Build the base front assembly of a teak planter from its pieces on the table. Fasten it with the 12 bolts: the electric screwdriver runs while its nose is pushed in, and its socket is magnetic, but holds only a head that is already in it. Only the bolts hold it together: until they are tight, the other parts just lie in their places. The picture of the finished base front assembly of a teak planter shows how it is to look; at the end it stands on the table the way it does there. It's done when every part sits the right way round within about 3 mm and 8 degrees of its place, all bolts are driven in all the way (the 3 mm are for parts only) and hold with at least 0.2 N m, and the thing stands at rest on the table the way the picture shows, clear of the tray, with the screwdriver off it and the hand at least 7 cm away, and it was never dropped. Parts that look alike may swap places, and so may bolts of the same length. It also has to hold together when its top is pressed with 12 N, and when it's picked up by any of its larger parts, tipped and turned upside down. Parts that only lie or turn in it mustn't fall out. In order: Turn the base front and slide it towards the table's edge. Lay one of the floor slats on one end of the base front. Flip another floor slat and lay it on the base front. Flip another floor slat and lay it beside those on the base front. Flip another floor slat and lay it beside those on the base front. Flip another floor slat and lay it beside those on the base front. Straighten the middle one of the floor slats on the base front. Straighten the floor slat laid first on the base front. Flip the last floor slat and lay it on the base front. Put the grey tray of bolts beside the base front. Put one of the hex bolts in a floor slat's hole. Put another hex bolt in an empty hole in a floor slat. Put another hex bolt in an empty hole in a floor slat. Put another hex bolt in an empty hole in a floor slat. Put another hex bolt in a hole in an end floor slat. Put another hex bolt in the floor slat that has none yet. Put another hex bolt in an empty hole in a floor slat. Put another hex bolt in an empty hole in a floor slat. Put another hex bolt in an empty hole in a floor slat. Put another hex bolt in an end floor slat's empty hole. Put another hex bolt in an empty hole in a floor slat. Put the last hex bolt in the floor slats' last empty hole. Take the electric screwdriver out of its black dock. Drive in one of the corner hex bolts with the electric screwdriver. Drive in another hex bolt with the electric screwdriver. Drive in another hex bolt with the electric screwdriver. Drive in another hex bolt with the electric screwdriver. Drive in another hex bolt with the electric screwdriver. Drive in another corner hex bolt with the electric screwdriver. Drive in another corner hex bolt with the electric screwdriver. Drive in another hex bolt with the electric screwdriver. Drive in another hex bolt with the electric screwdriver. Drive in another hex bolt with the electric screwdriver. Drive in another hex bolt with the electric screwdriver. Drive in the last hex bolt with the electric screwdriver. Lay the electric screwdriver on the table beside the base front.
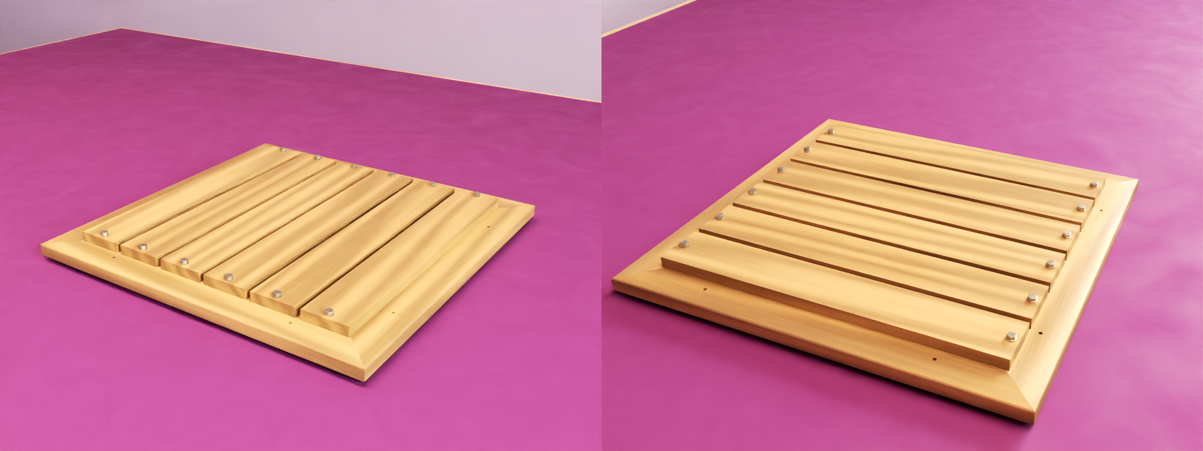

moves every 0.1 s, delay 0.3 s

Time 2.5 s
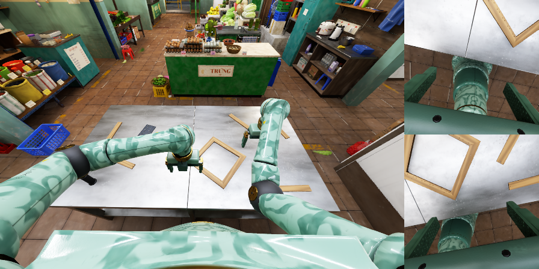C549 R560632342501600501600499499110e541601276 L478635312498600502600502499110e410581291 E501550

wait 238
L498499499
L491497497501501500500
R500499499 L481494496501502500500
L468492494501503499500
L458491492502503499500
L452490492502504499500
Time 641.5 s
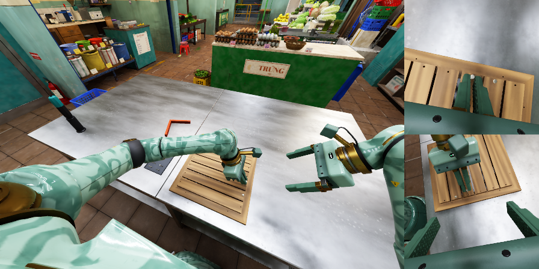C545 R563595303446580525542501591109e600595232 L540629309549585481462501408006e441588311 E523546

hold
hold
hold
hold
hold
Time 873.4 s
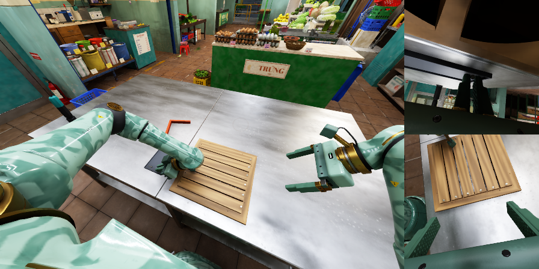C545 R563595303446580525542501591109e600595232 L445639328423562516480500402006e429563323 E523546

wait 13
L500497500
L500494500
L501487500500500499500
L502483499499500497500
L505484496495500491500
L510488493492499484500
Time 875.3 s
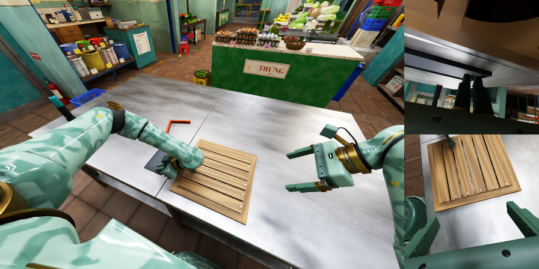C545 R563595303446580525542501591109e600595232 L446638328424563516480500402006e428560324 E523546

L515494489489499477500
L519499486487500472500
L521500486486501469500
L523498486486501466500
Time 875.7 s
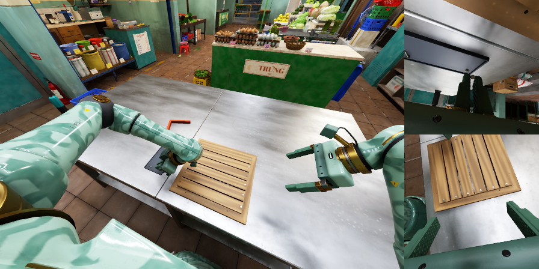C545 R563595303445580525542501591109e600595232 L449632326436576510480496402006e418557322 E523546

L524496486486502465500
L524494486488502466500
L523494487489501467500
L522494488489501467500
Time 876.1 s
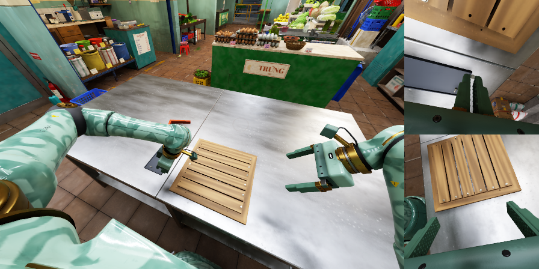C545 R563595303445580525542501591109e600595232 L459631320477597493474487404006e400560313 E523546

L520495488491501469500
L517497489493501473500
L512503493496500481500
L507509496498500489500
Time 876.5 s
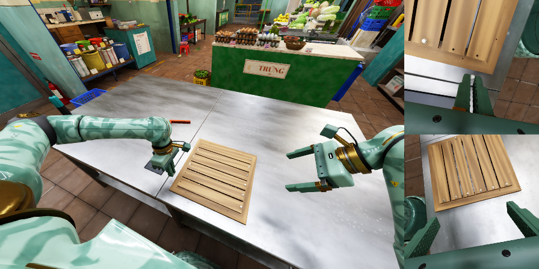C545 R563595303445580525542501591109e600595232 L469628315522595478465487407006e388560304 E523546

L503511498499500495500
L501508499499500498500
hold
hold
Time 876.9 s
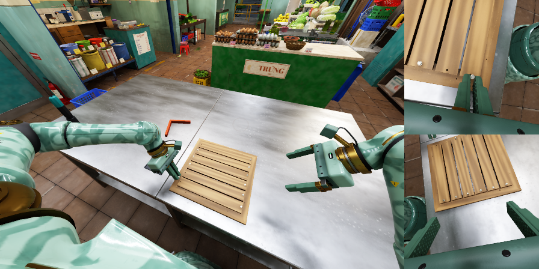C545 R563595303446580525542501591109e600595232 L473629313543586473462490408006e385561300 E523546

L500500499
hold
hold
hold
hold
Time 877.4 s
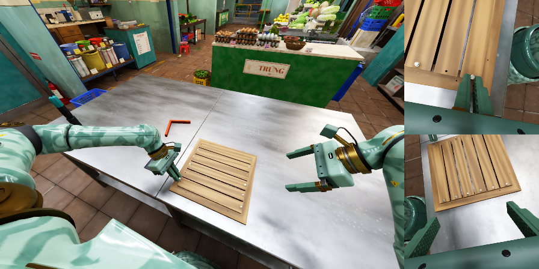C545 R563595303446580525542501591109e600595232 L473631312545585473462490408006e385562300 E523546

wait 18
L500499499501500499500
L500500499502500499500
L501502499503500499500
L501503499503500499500
L501502499502500499500
L500501499
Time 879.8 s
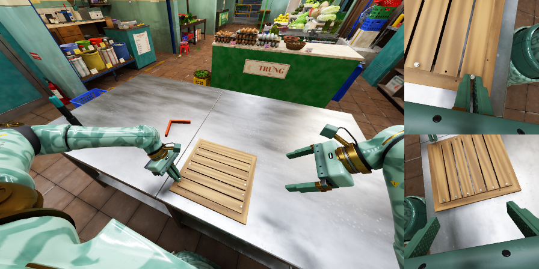C545 R563595303446580525542501591109e600595232 L473632312546585475462493408006e384562300 E523546

L500502500501500500500
hold
L500501500
hold
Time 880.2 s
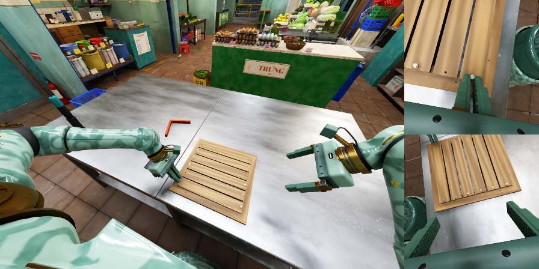C545 R563595303446580525542501591109e600595232 L474633312546586477462495408006e384562299 E523546

L500501500
hold
L500502500
L500502500
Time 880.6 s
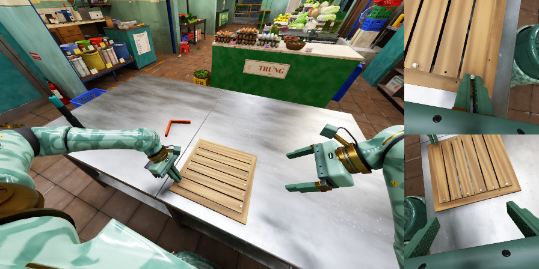C545 R563595303446580525542501591109e600595232 L474633312546586477462495408006e384562299 E523546

L500502500
L500502499
hold
hold
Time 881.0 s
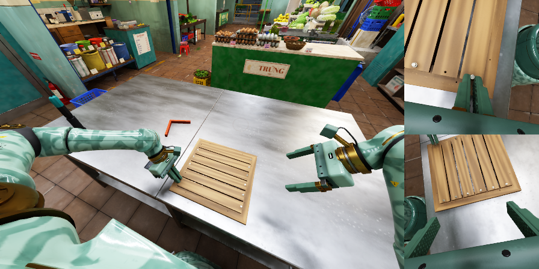C545 R563595303446580525542501591109e600595232 L474634312546586477462495408006e385563299 E523546

hold
hold
hold
hold
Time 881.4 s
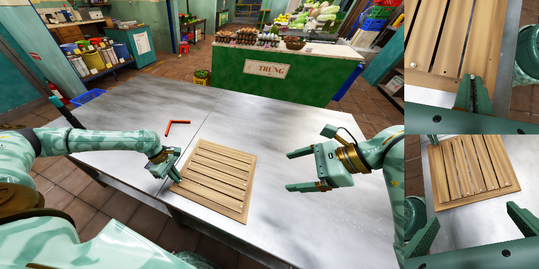C545 R563595303446580525542501591109e600595232 L474634312546586477462496408006e385563299 E523546

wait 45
L500499500500500500514
L500499500500500500504
L500499500
L500496500
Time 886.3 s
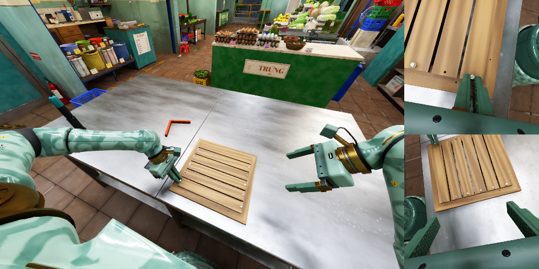C545 R563595303446580525542501591109e600595232 L474634312546586477462495408006e385563299 E523546

L500492500
L499487500
L498484500501500503500
L492487503505500510500
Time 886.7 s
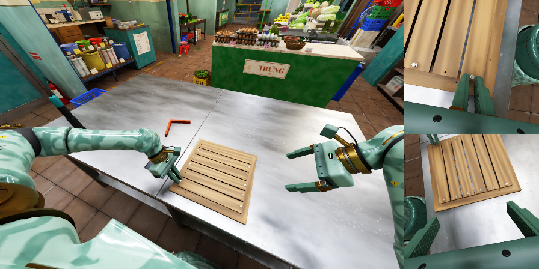C545 R563595303446580525542501591109e600595232 L474633312546586477462495408010e384562299 E523546

L486494507508501518500
L480500511512501526500
L476503513514501532500
L474502514515501533500
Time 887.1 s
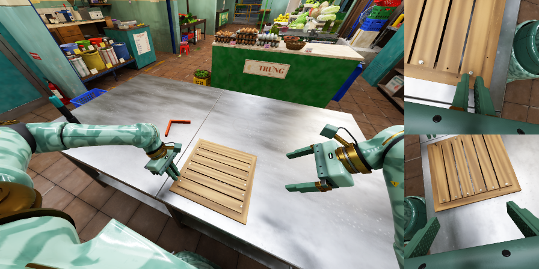C545 R563595303446580525542501591109e600595232 L470628314534592482462496408010e385560301 E523546

L474501514515502533500
L474500514516502533500
L474499515517501535500
L474498515517501536500
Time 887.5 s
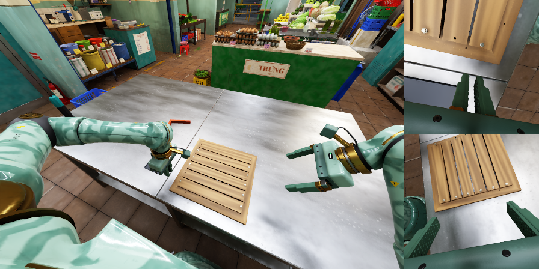C545 R563595303446580525542501591109e600595232 L460630319489599501462497407010e395561309 E523546

L476498516516502534500
L481502513513502529500e550487522
L486506510510501523500
L491507506506500514500
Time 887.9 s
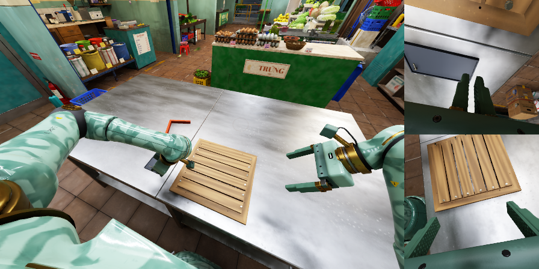C545 R563595303446580525542501591109e600595232 L449630325444580523461500408010e412560319 E523546

L496507502503500506500
hold
hold
hold
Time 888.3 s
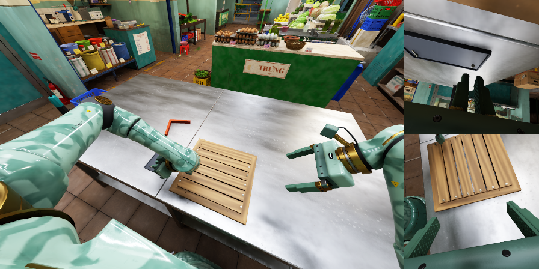C545 R563595303446580525542501591109e600595232 L444632328428563531461500408010e424558324 E523546

L500500500
L500500500
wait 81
L499500500
L497502501
L493504503
L487506506500501500500
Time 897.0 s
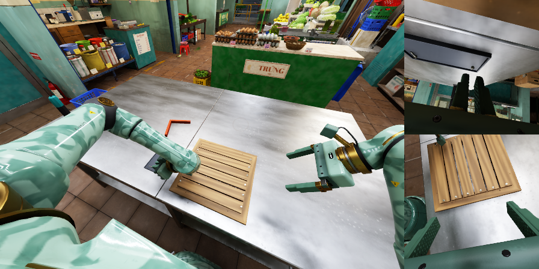C545 R563595303446580525542501591109e600595232 L445633328428562531460500408010e424559324 E523546

L483508507
L485508505500501499500
L489507504
L493505502
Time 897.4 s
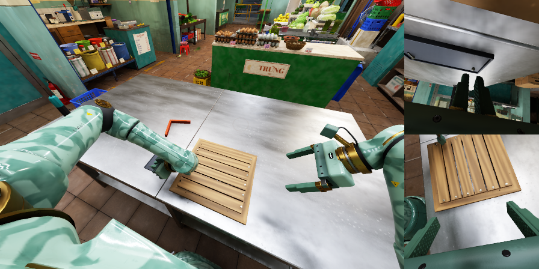C545 R563595303446580525542501591109e600595232 L441635330428562531460500408010e419561322 E523546

L496503502
L498501502
L500500503
L501499503
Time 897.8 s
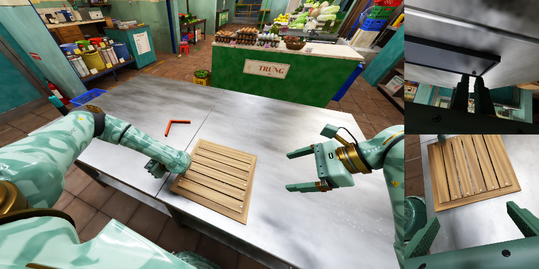C545 R563595303446580525542501591109e600595232 L437638332429563532459500409010e416563320 E523546

L502499503
hold
L501500501
L502499500
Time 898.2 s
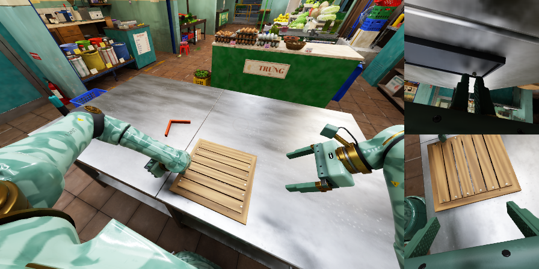C545 R563595303446580525542501591109e600595232 L436638333429563532459500409010e415563320 E523546

L503497498
L506494497500498500500
L510492496500495500500
L515490494500491501500
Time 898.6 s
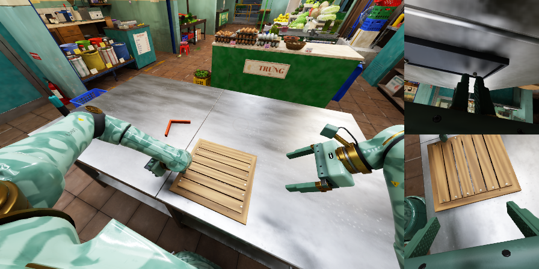C545 R563595303446580525542501591109e600595232 L437638333429563532459500409010e416563320 E523546

L517489494500489501500
L513492496500490500500
L507496497500493500500
L503499498
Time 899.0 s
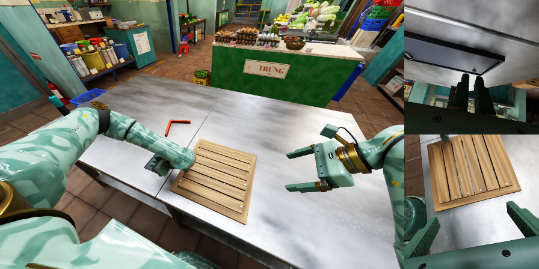C545 R563595303446580525542501591109e600595232 L442634332426563525468500405010e424559323 E523546

hold
hold
hold
hold
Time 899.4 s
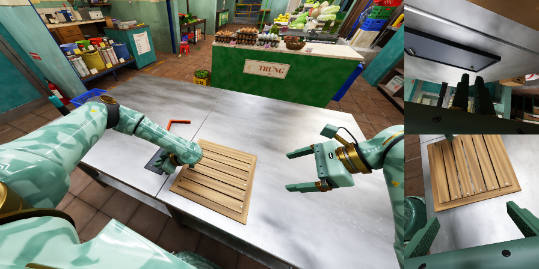C545 R563595303446580525542501591109e600595232 L445633331424562519476500403010e427558324 E523546

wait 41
L497501500
L493504501
L488508501
L483511502500499500500
L483512503
L486510502e485511493
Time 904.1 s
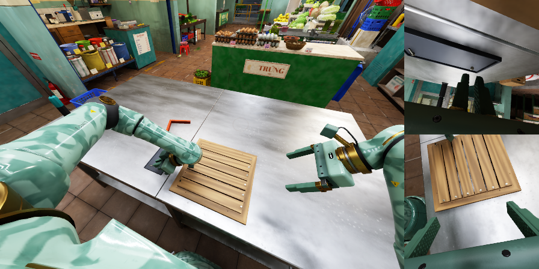C545 R563595303446580525542501591109e600595232 L443634331424562519476500403010e424559323 E523546

L491506502501500499500
L494503501
L498501501
hold
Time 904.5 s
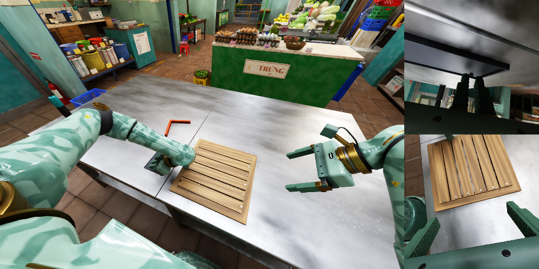C545 R563595303446580525542501591109e600595232 L437639332424562518477500403010e418563321 E523546

hold
L500500499500500500490
hold
hold
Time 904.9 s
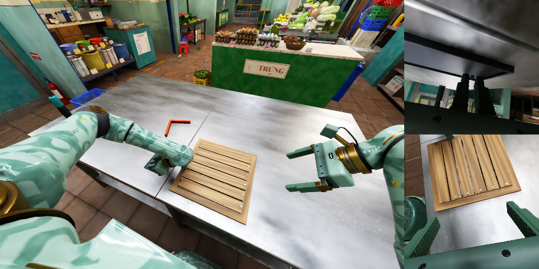C545 R563595303446580525542501591109e600595232 L436639333424563519477501403010e418564320 E523546

L499500500
hold
hold
hold
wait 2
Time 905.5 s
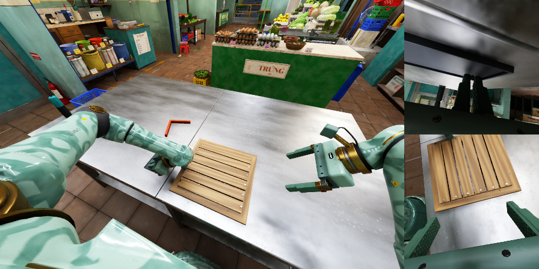C545 R563595303446580525542501591109e600595232 L436639333424563519477501403006e418563320 E523546

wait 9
L500499500
L500496500
L501491500
L502485500499500499500
L506483498497500495500
L512486496494499488500
L519491494490499481500
